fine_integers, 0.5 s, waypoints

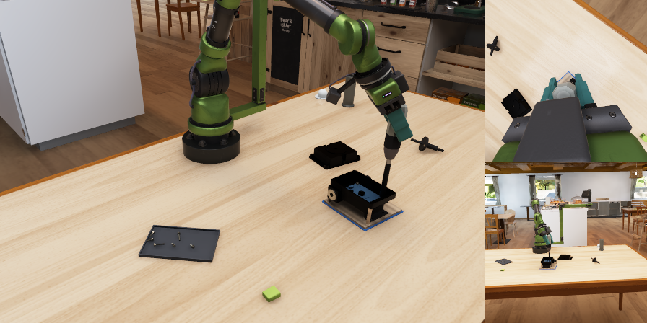R 509 107 208, 35 39 -85, 74 -67 0, 35. Camera 875 -647 553, -66 58 -48, 66 75 0
50914,10663,20779,-25788,-11457,-7356,3503

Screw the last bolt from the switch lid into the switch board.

50905,10603,20005,-25807,-11472,-7410,2504
